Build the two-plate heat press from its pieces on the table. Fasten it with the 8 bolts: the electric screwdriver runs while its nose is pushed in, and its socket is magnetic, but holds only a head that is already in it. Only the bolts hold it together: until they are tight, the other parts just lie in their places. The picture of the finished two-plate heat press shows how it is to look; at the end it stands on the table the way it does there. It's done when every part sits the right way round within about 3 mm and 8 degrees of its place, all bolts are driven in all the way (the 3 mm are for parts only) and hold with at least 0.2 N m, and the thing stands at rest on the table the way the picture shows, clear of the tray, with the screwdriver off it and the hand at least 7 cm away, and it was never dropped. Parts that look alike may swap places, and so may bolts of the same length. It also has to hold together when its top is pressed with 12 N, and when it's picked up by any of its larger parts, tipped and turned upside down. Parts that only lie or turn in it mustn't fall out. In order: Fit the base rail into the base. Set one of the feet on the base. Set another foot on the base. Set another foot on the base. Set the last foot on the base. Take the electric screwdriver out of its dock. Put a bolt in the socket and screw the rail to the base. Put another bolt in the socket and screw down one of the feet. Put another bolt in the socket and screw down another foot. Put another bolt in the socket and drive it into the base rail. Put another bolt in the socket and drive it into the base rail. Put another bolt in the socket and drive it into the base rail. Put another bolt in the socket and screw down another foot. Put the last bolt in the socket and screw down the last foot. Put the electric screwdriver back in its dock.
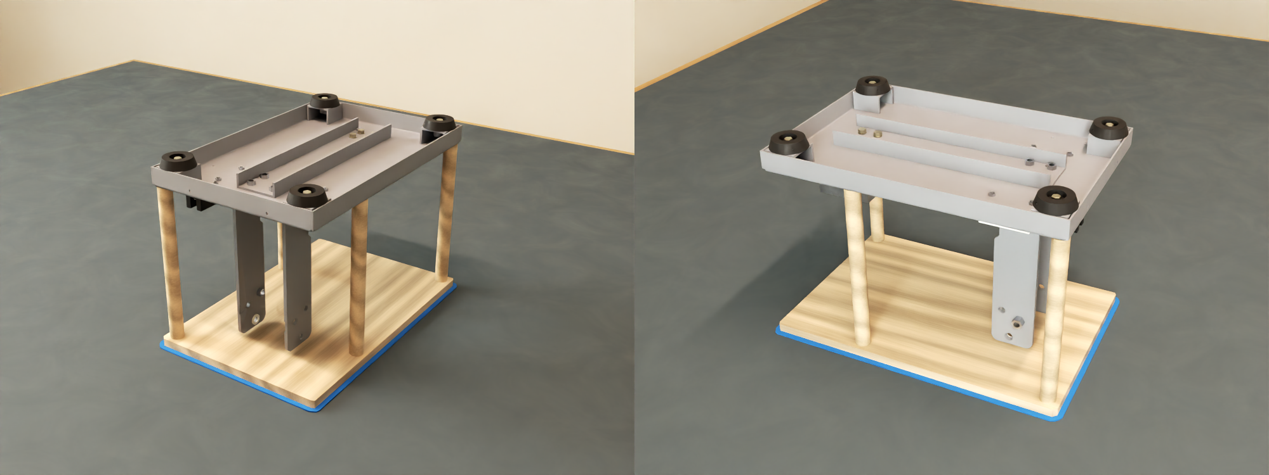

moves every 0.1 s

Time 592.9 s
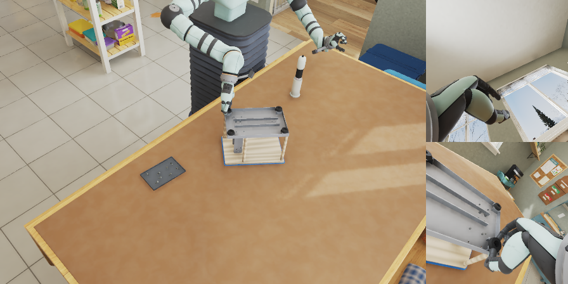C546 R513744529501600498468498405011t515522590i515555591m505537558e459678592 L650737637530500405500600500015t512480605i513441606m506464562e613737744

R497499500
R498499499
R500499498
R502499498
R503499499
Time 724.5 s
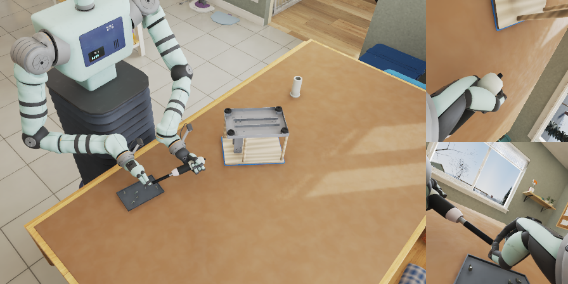C546 R444770460556577470529448420000t516535590i516544591m505538553e338746496 L488759467550473418468406511000t530448587i516472564m505473562e466731574

R501497501506502509500 Lm500487484
R501498500512499508500
R500497500515497507500e505497487
R500497500515497507500
R500497500515497507500
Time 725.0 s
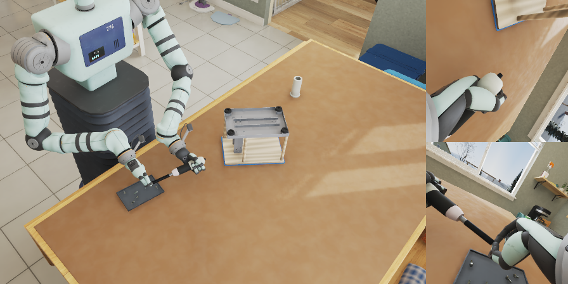C546 R444770460544589488536470412000t515535589i516544591m505538553e342745493 L488759467550473418468406511000t530448587i516472564m504473562e467731574

R500497500515497507500
R501497500515497507500t501505497
R501497500515497507500e511496486
R500497500515497507500
R500498500515497507500
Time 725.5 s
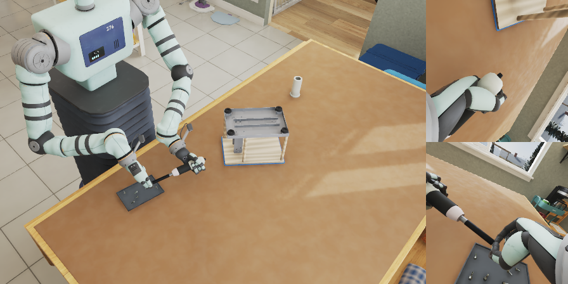C546 R444770460532593517543501410000t515535589i516544591m505538553e347743487 L488759467550473418469406511000t530448587i516472564m504473562e467731574

R500498500515497507500
R501498500515497507500
R501498499515497507500
R500498500515498506500
R500499500511498505500 Li501490477
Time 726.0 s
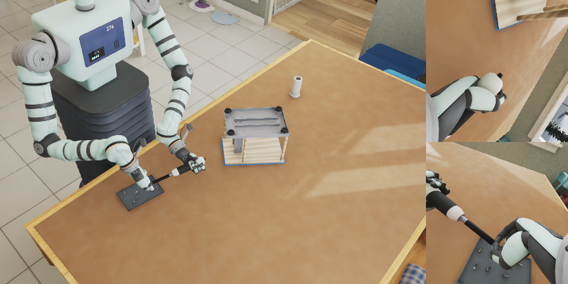C546 R444770461519588544546532417000t515535589i516543591m505538553e354741481 L488759467550473418469406511000t530448587i516472564m504473562e467731574

R500498500506499503500
Rt502505498
R499498501501500501500
hold
hold
